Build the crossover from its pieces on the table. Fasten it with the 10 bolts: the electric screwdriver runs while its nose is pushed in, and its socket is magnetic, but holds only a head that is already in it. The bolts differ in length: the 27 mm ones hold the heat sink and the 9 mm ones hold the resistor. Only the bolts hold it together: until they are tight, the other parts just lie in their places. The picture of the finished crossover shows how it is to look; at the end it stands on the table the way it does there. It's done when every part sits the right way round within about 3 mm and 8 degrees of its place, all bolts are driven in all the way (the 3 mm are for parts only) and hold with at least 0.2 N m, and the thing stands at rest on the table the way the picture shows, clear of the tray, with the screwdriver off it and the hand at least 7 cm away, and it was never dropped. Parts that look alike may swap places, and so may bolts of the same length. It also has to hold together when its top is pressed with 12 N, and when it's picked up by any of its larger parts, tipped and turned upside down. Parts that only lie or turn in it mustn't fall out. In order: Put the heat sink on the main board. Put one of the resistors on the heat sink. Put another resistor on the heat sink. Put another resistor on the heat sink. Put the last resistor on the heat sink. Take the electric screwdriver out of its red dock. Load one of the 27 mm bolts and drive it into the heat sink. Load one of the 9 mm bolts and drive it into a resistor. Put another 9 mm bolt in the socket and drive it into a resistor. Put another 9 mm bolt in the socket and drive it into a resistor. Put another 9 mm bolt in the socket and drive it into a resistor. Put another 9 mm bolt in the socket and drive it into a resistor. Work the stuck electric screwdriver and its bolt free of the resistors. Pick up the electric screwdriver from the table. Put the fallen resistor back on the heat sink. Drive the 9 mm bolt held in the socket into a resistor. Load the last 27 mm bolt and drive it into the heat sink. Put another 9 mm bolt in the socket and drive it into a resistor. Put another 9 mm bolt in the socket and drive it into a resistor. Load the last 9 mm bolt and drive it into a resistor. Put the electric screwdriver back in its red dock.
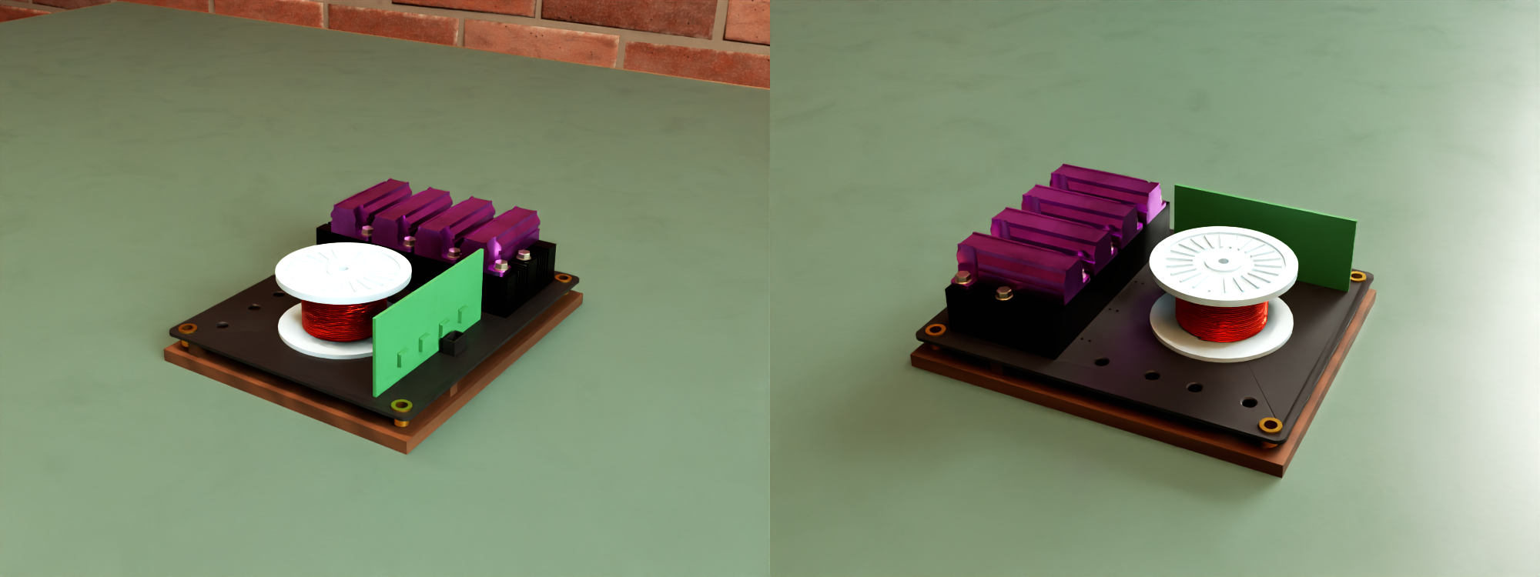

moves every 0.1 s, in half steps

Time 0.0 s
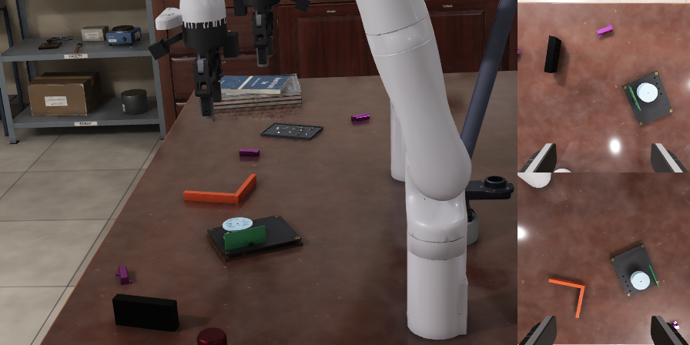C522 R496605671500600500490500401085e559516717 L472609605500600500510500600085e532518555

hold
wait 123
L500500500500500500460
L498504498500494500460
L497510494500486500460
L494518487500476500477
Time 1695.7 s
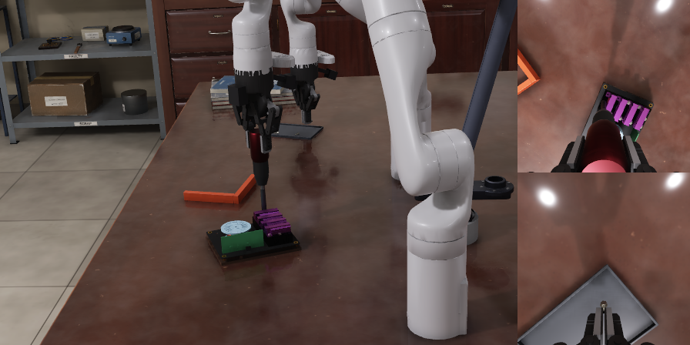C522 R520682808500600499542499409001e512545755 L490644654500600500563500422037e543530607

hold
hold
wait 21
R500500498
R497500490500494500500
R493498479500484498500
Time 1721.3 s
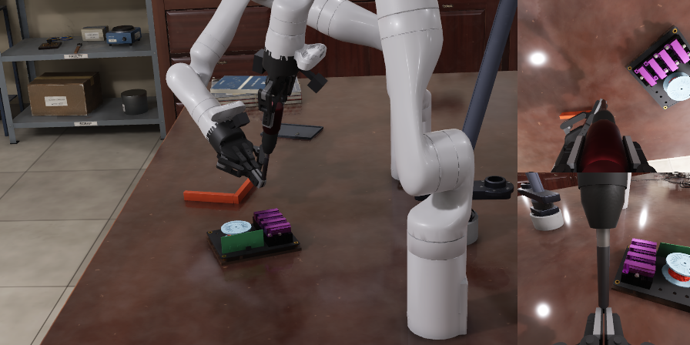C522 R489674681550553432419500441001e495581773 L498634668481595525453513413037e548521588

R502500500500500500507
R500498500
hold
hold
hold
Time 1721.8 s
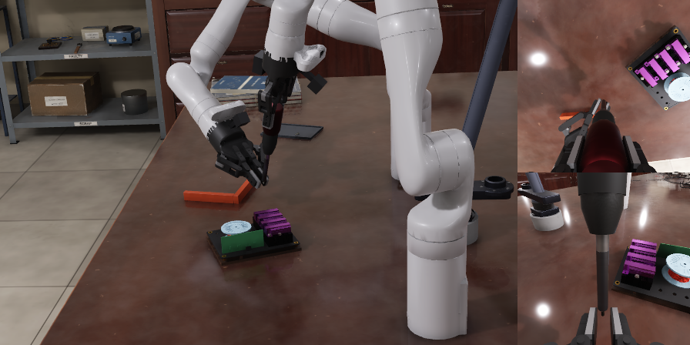C522 R489673680551553432419500441013e495580773 L498635668482595525453514413037e548521588

hold
R497498505 L502492498
R493496509 L503488495
R493492517503504495500 L505484493500498500500
R494490525509508491503 L504484489500494498500
R496492537520516485503 L504484487499488494500
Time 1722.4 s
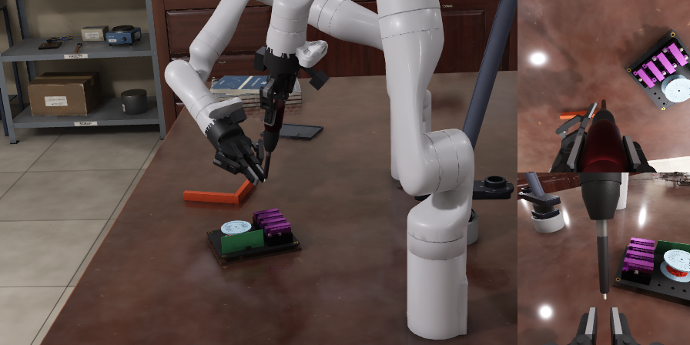C522 R488672684550553432418504443013e496579773 L499632667482595525455514412037e549520586

R501496544529524477503 L504488483499480492500
R508498551536532468497 L502494484498474490500
R513502557541538465500 L500498484498472490500
R515502558543540463500 L498502486498470488500
R517504556543542463500 L498506484498470488500
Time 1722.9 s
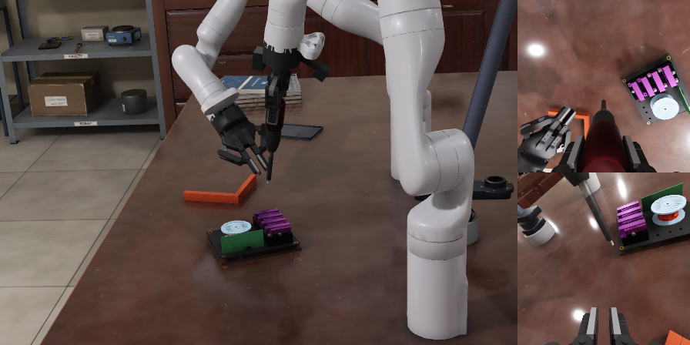C522 R489672696547561436412538471011e502566770 L499631663485597520474516405037e549520586

R514504554543544465500 L496504484498468490500e504504514
R514504552544546467500 L496502484497468490500
R512504555542546467500 L498502484497470490500
R514504554540546468500 L495502483497470490500
R516504554540548470500e517460465 L496504484497468490500
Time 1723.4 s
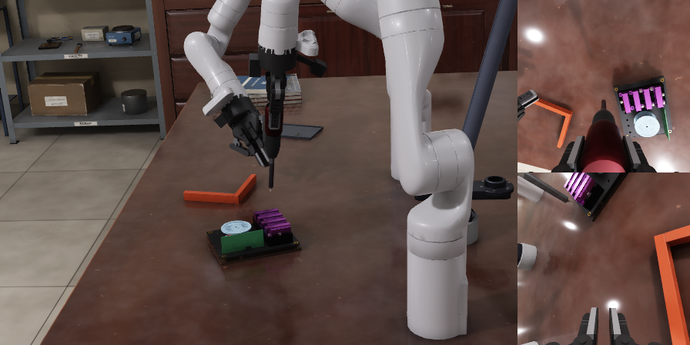C522 R493673712542571443432566531011e507554763 L498632658490599514506514401037e549521589

R516504554540550470500 L496504484495468491500
R515504558538552472500 L498502486495468491500
R513504559538552472500 L500502484495468493500
R515502556539552474500 L500502484495470493500
R514504554537554474500 L498502484495470493500
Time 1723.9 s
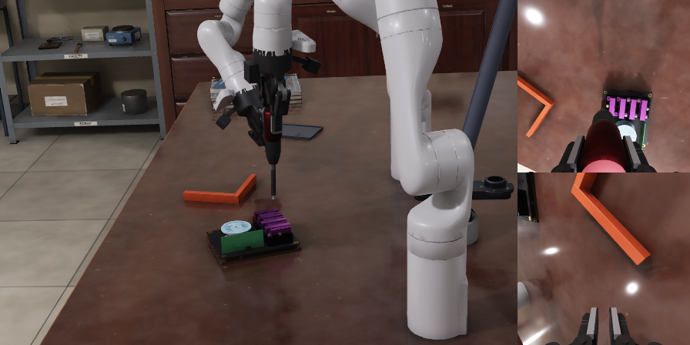C522 R497674726536579450476559577011e511546756 L498633654495600507535508407037e548522593

R513504557535556476500 L496502484495468493500
R513506557535556476500 L498502484493468495500
R513504557535558476500 L498504486493472495500
R514504554533558479500 L498502488495476495500
R514502554532558481500 L497500490497482496500
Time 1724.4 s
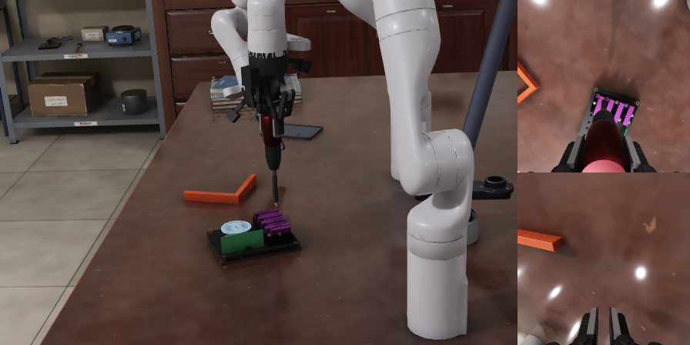C522 R500675741530586459532532589011e514541750 L497634650499600501559501419037e547524596

R515502556532560481500 L499500494498488498500
R515504556530562483500
R512504555530562483500
R515504556528562484500
R513504557528562486500
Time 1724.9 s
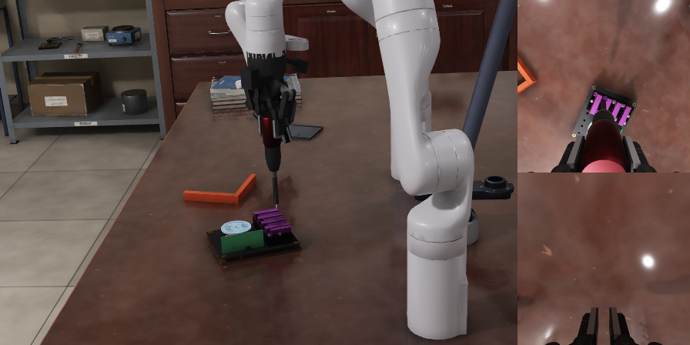C522 R504676756523592468579502562011e515539746 L497635650500600500563500422037e547524597

R515504556526564488500
R516502554527564490500
R519504556525566490500
R514504554523566492500e490502485
R515504556521566493500
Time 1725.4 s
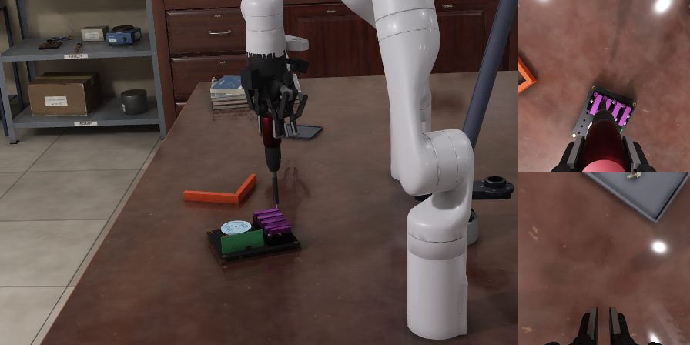C522 R508677769516596476598486511011e514538743 L497635650500600500563500422037e547524597

R513504557521566495500
R515504556522568497500
R514504554520568497500
R516504554518568497500
R515504556516568500500
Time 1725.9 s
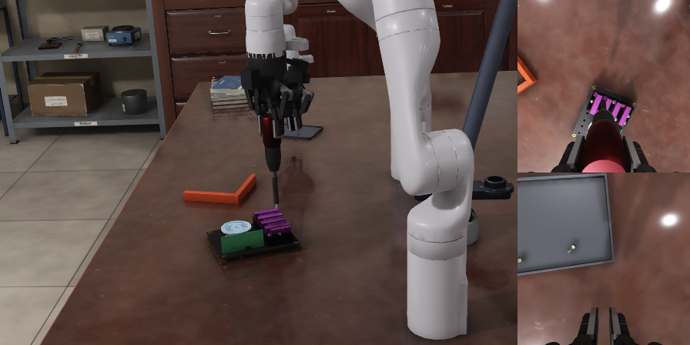C522 R512678785508599488582486444011e512540742 L497635650500600500563500422037e547524597

R515502556516568502500
R515500556515566504500
R514500551513560504500
R513502545511554504500
R507502533509540503500
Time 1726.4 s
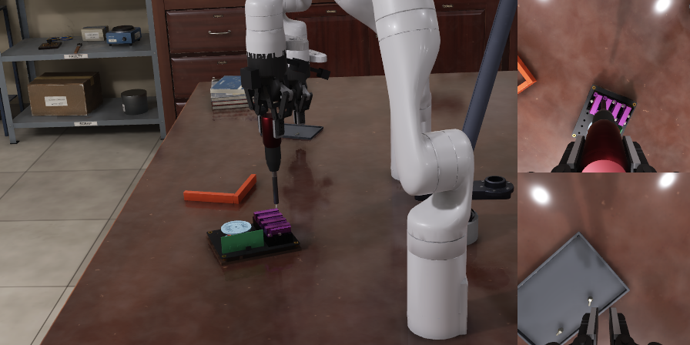C522 R515679799501600497538497408011e510543745 L497635650500600500563500422037e547524597

R506502523507526503500
R502502510502512502500
hold
R500500500
hold
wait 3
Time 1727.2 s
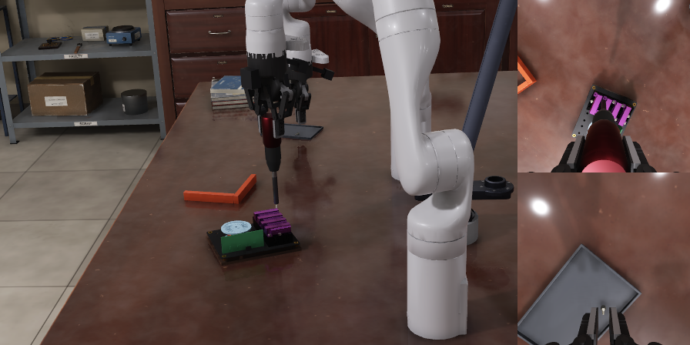C522 R516679802500600499527499404011e509544746 L497635650500600500563500422037e547524597

hold
hold
hold
hold
hold
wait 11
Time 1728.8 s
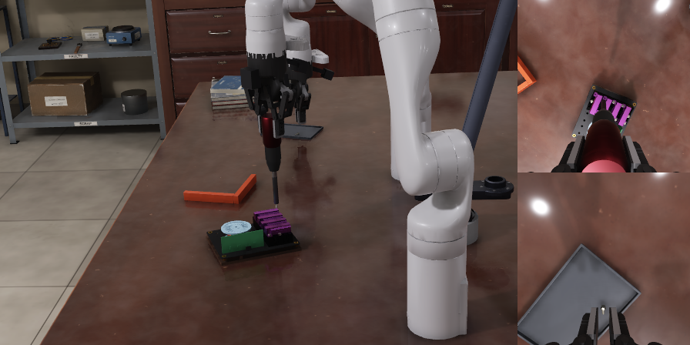C522 R516679802500600499527499404011e509544746 L497635650500600500563500422037e547524597

hold
hold
hold
hold
hold
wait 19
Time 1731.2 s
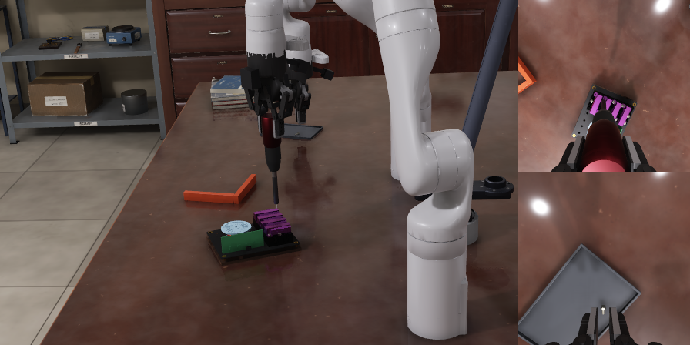C522 R516679802500600499527499404011e509544746 L497635650500600500563500422037e547524597

hold
hold
hold
hold
hold
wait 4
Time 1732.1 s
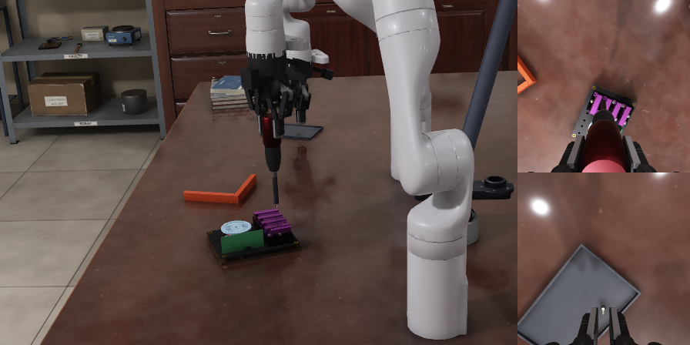C522 R516679802500600499527499404011e509544746 L497635650500600500563500422037e547524597

hold
hold
hold
hold
hold
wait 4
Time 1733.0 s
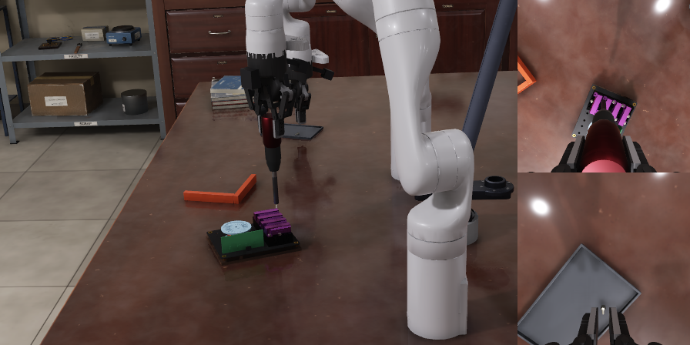C522 R516679802500600499527499404011e509544746 L497635650500600500563500422037e547524597

hold
hold
hold
hold
hold
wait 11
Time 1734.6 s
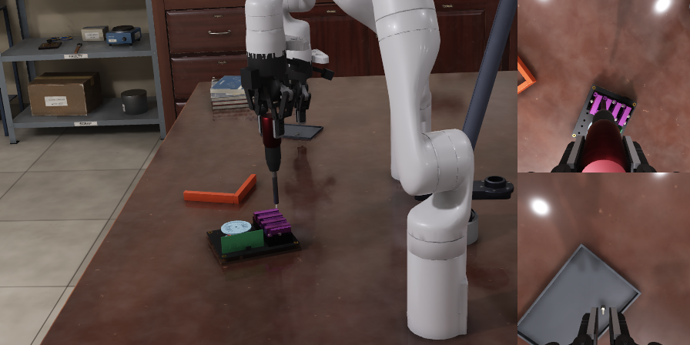C522 R516679802500600499527499404011e509544746 L497635650500600500563500422037e547524597

hold
hold
hold
hold
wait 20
R500510500 L502504500
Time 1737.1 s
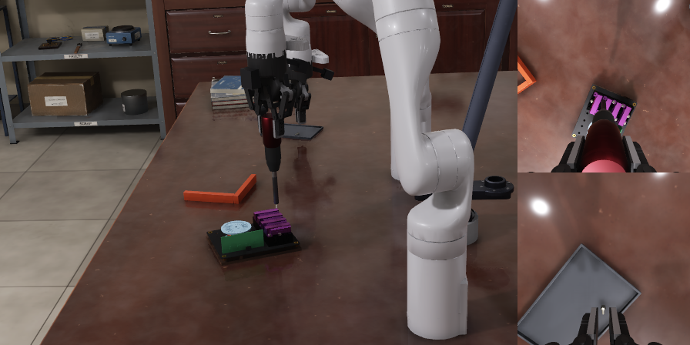C522 R516679802500600499527499404011e509544746 L497635650500600500563500422037e547524597

R498524500500498500500 L502516500
R500534498 L502522500
R498534500500498500500 L502520500
R500528500 L500512500
R498520500
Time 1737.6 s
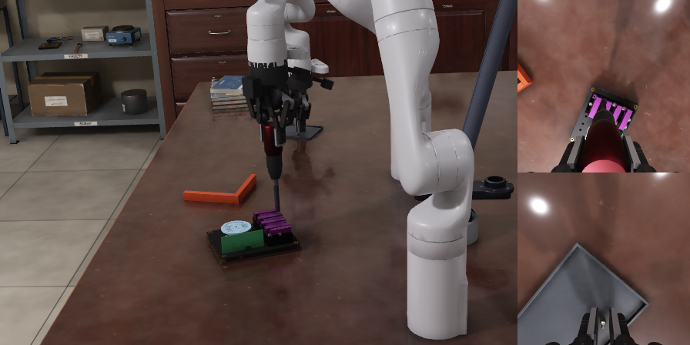C522 R516686802500600499528499404011e506548750 L497639650500600500563500422037e547525599

R500510498
hold
hold
hold
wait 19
R500502500500498500500
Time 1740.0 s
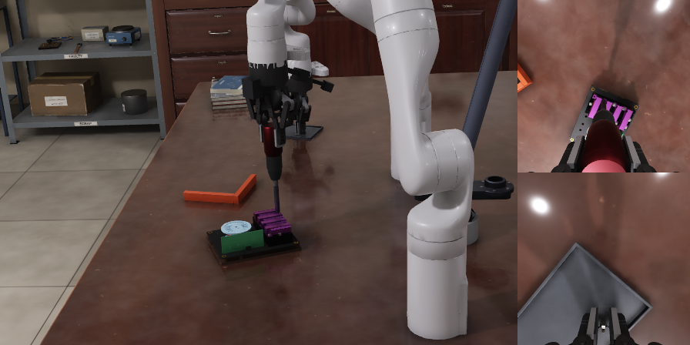C522 R516687802500600500528500404011e506548751 L497639650500600500563500422037e547525599

hold
R500502500500500500500
hold
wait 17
L500502498
L501508496
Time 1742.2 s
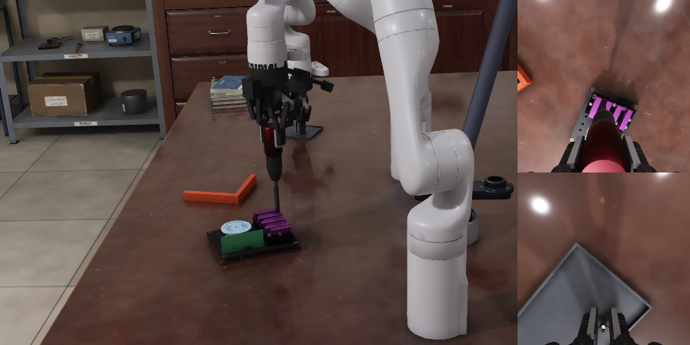C522 R516687802500600500528500404011e506548751 L497640649500600500563500422037e546525599

L501508496
hold
L500498500
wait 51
L498502500
L498506502
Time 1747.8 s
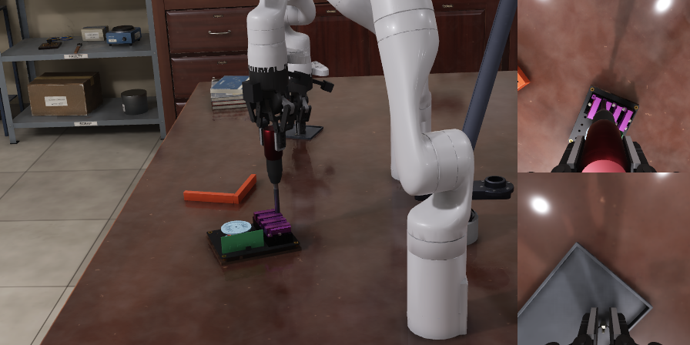C522 R516687802500600500528500404011e506548751 L497641649500600500563500422037e546525599

hold
hold
hold
hold
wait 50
L500504498
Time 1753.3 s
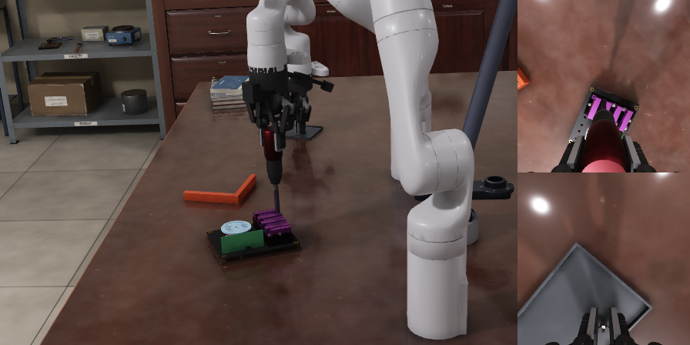C522 R516687802500600500528500404011e506548751 L497641649500600500563500422037e546526599

L502506498
L502508498
L502508498
L502510498
L501510496
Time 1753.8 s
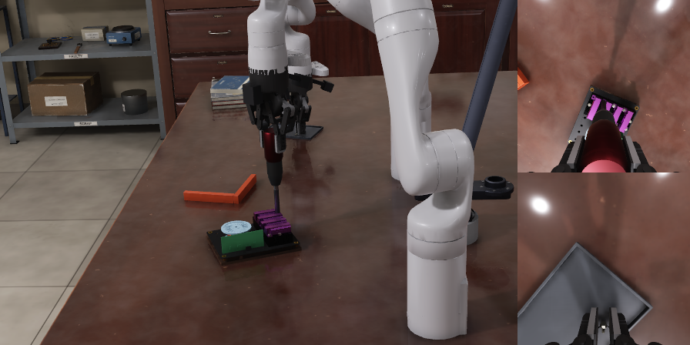C522 R516687802500600500528500404011e506548751 L497642649500600501563501422037e546525599

L502510498
L502510498
L502512498
hold
hold
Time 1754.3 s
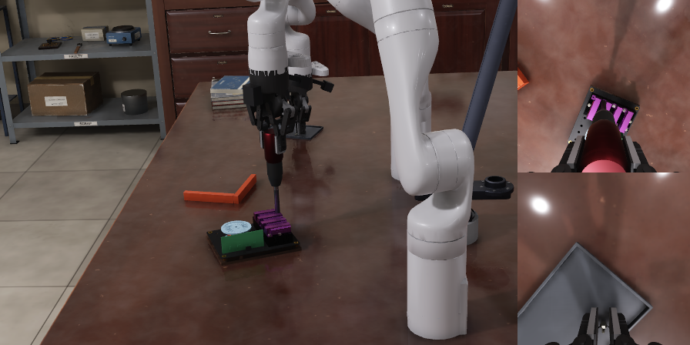C522 R516687802500600500528500404011e506548751 L497642649500600501563501422037e546525599

hold
hold
L502508498
L502504498
L502498500
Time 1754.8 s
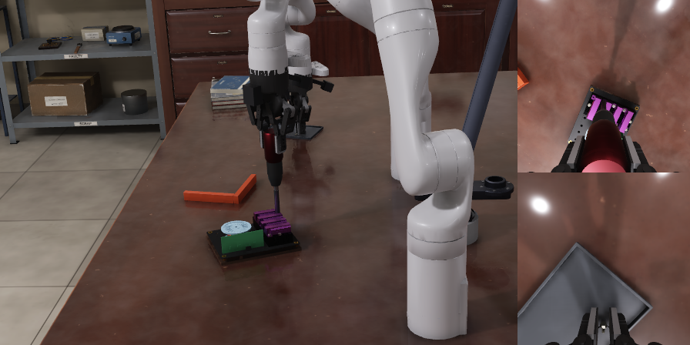C522 R516687802500600500528500404011e506548751 L497642649500600501563501423037e546525599

L500498502
L500498502
hold
hold
hold
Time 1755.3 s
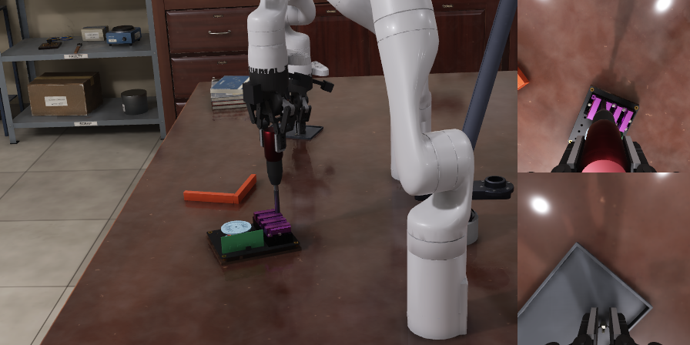C522 R516687802500600500528500404011e506548751 L497642649500600500563500422037e546525599

hold
hold
hold
hold
hold
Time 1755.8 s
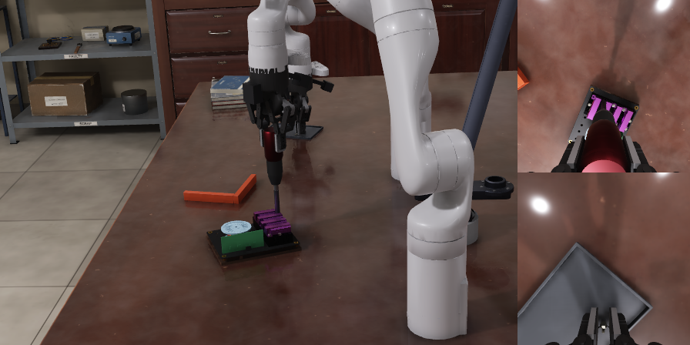C522 R516687802500600500528500404011e506548751 L497642649500600500563500422037e546525599

hold
hold
hold
hold
hold
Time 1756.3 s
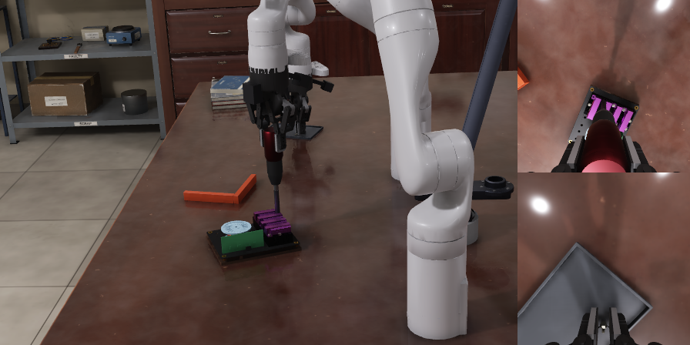C522 R516687802500600500528500404011e506548751 L497642649500600500563500422037e546525599

hold
hold
hold
hold
hold
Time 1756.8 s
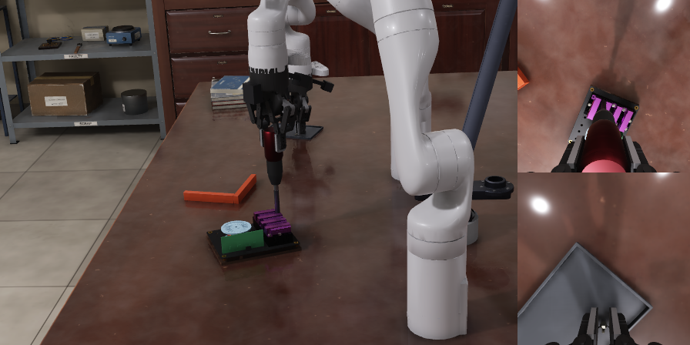C522 R516687802500600500528500404011e506548751 L497642649500600500563500422037e546525599

L500504500
L500510500
L500514500
L500516500
hold
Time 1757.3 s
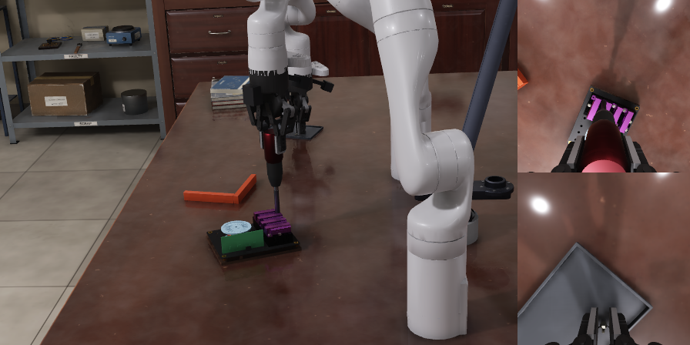C522 R516687802500600500528500404011e506548751 L497643649500600500563500422037e546526600

L502512500
hold
hold
hold
L500512500
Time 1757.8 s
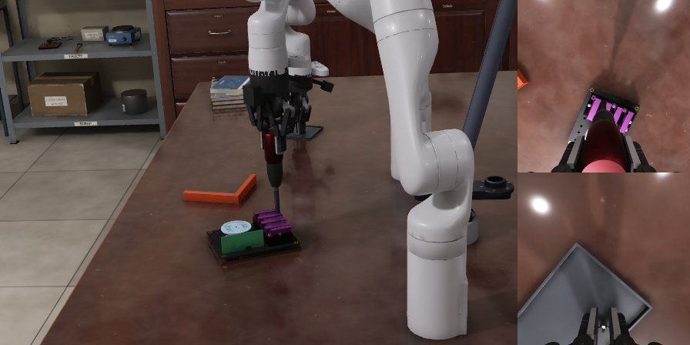C522 R516687802500600500528500404011e506548751 L497643649500600500563500422037e546526600

L500516500
R500502498500500500495
L502518500
hold
L502520500
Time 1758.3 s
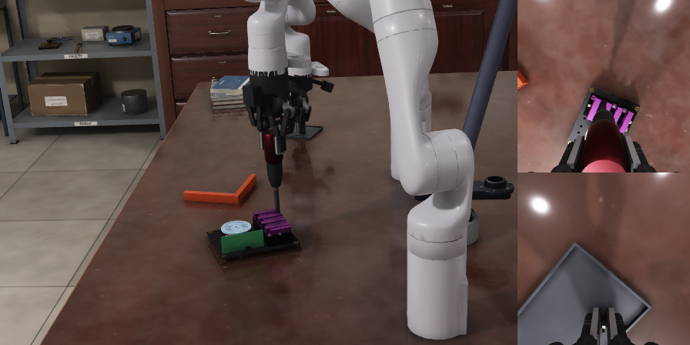C522 R516687801500600500528500404006e506548751 L497643649500600500563500422037e546526600

hold
hold
R501502504500500500497
R505502509
R508500515
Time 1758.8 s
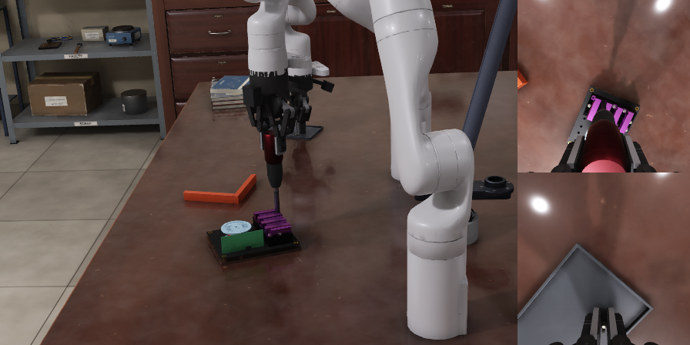C522 R516687802500600499528500404006e507548751 L497643649500600500563500422037e546526600

R511500517
R508500513 L502520498
hold
R500500502500500500505
R500498500
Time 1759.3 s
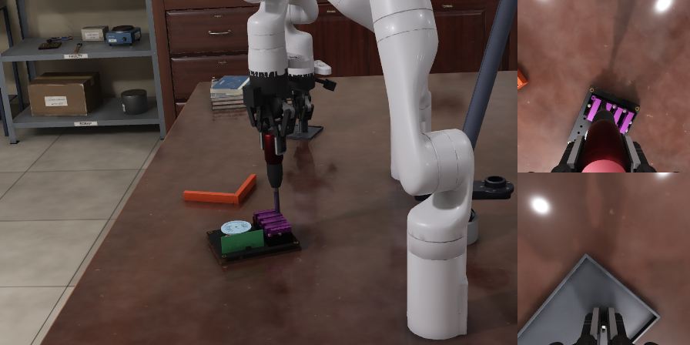C522 R518687804500600500528500404006e507549753 L497643649500600500563500423037e546526600

hold
hold
hold
hold
R498500498
R491500497
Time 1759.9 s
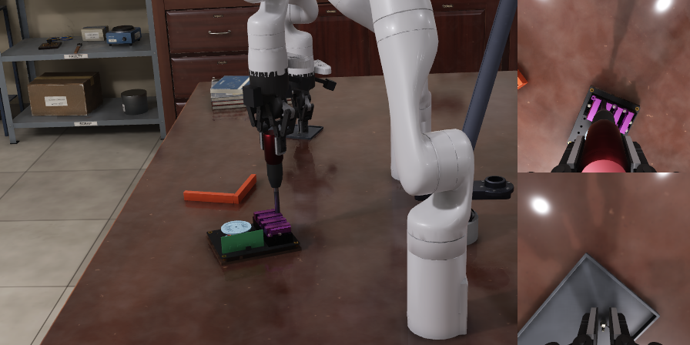C522 R517687804500600500528500404011e507548753 L497643649500600500563500423037e546526600

R485500496
R481500497
R483500496
R483500496
R487500496
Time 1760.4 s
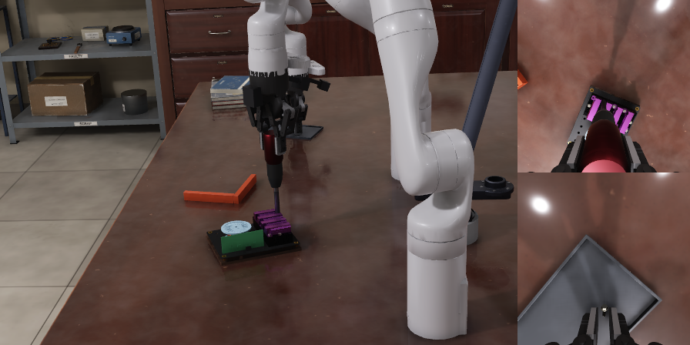C522 R513687803500600500528500404011e505549751 L497643649500600500563500422037e546526600

hold
R498502500500500500503
R500504500
R500506500
R502504500500500500495
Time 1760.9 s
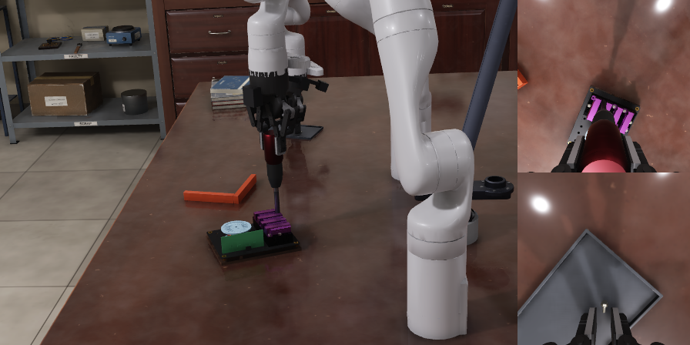C522 R512687803500600500528500404014e505549750 L497643649500600500563500422037e546526600

hold
R502504500500500500494
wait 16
R500504498500500500495
hold
hold
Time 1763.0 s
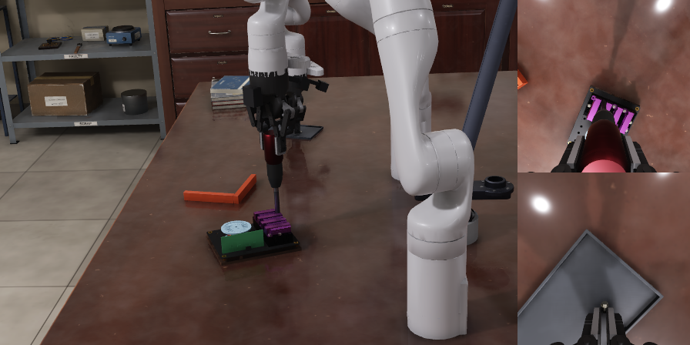C522 R513687803500600500528500404002e505549750 L497643649500600500563500422037e546526600

hold
hold
hold
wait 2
R500498500
R502486500
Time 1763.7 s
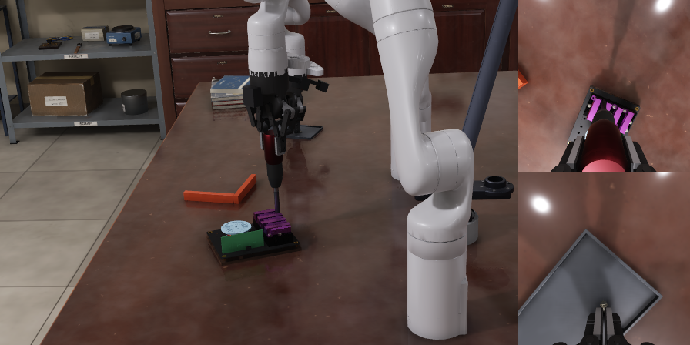C522 R513687803500600500528500404001e505549750 L497643649500600500563500422037e546526600

R502474500
R500470500
R500478500
R500488500
hold
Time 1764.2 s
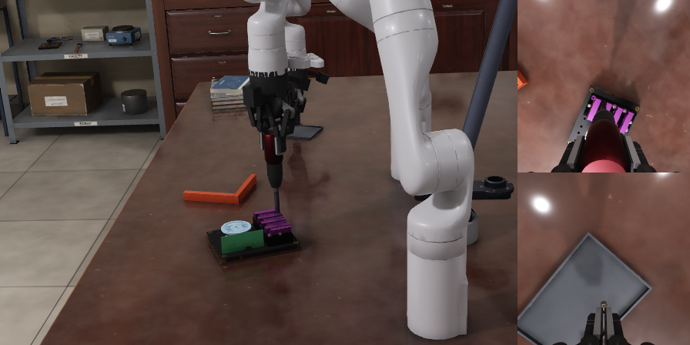C522 R513682803500600500528500404001e507546748 L497643649500600500563500422037e546526600

hold
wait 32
R500500498
R497500490500492498500
R495498479497482496500
R490496463495468495500
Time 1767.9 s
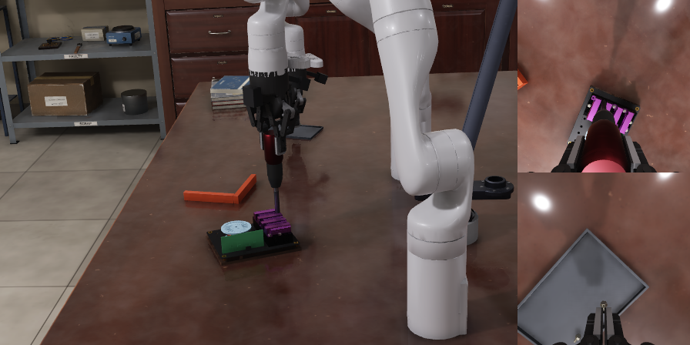C522 R512682802500600499532499405001e507546746 L497643649500600500563500422037e546526600

R488496449495456495500
R482496434493444493500
R479494426491436493500
R478492420489432494500
R479494418487432494500
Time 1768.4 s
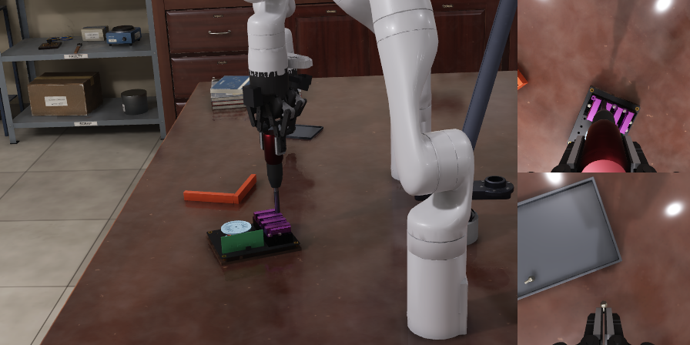C522 R508680784508600494575490435001e509541737 L497643649500600500563500422037e546526600

R479496418485432494500e502490461
R480496420485432494500
R478494420483432496500
R476494421481432497500
R480496422479432497500
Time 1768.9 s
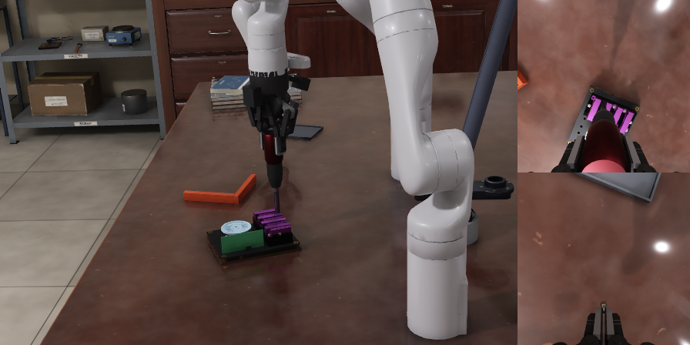C522 R502679763517598488598482493001e510539729 L497643649500600500563500422037e546526600

R482498422480434499500
R482496420478434501500
R481496416476434502500
R481494418476434502500
R480494420474436502500
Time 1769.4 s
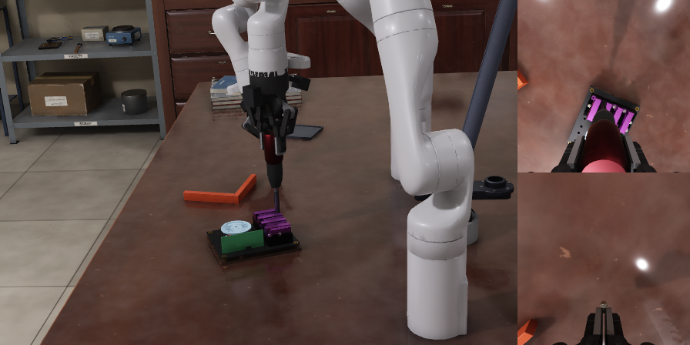C522 R497677742526595482583487554001e511538726 L497643649500600500563500422037e546526600

R478494420472436502500
R478496420472436504500
R480496420470436505500
R482498420468438505500
R482496420469438507500
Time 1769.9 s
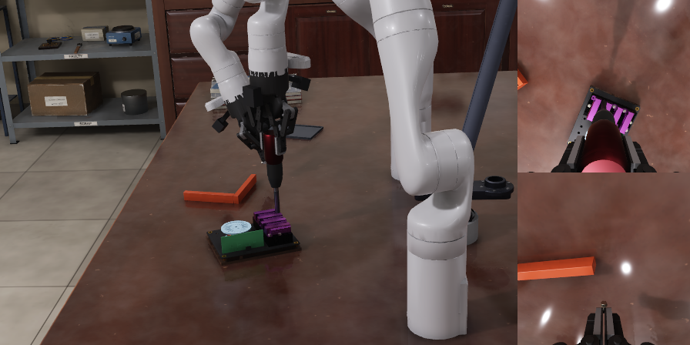C522 R492676723535591477543506590001e508540725 L497643649500600500563500422037e546526600

R481494418467440507500
R479490418465440509500
R480492422465440507500
R480492422463442510500
R480494420463442510500
